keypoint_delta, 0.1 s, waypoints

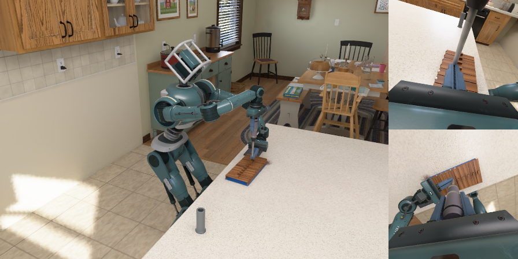R 330 699 1682, 0 100 0, -64 0 -77, 33. L 336 884 1693, -44 37 -82, -88 0 47, 2. Base. Camera 985, 0 39 92, 100 0 0

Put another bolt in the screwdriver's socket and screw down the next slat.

R500499500484499469515499533 L500500500504501498496501503 B500500500
